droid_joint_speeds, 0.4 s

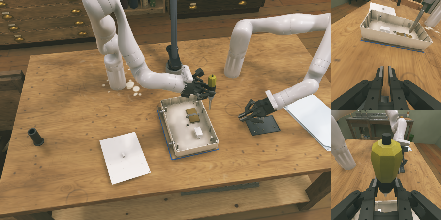R joints 7 34 -23 122 -92 46 -27, 367 90 227, -6 89 -45, 100 8 2, 33. L joints -60 66 -49 112 -9 41 107, 426 269 69, 0 -83 -56, -97 -14 21, 10. Camera 1148 -214 1131, -61 8 -79, 14 99 0

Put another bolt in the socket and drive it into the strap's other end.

[-0.01, 0.03, 0.06, 0.20, -0.05, -0.09, 0.22, 0.72, 0.17, -0.37, 0.25, 0.03, -0.15, -0.01, -0.55, 0.88]
